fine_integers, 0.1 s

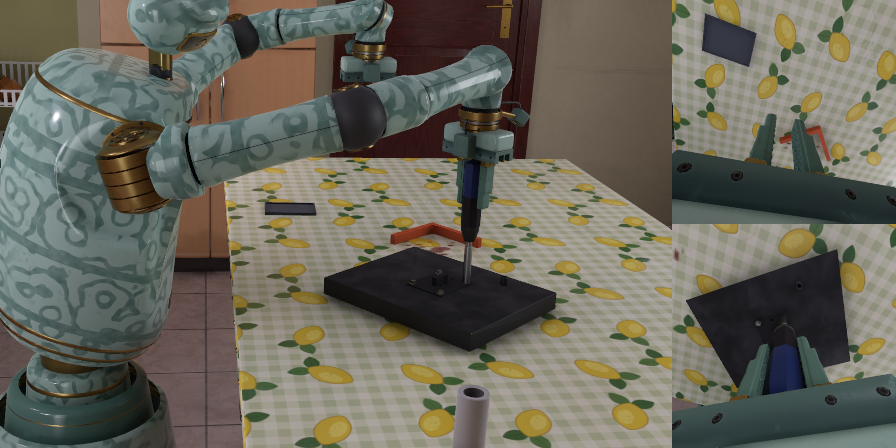R 668 -104 189, 0 0 -100, 57 -82 0, 32. L 570 380 231, 0 0 -100, 100 4 0, 20. Base. Camera 211 -1537 617, 15 94 -31, 99 -14 4
66820,-10405,18913,29948,9393,67,3161,56967,37974,23146,21775,22640,-5,1984,0,0,0

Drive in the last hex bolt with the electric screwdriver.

66859,-10422,18560,29975,9400,42,2259,57027,37960,23121,21780,22645,-9,1984,0,-3,-1
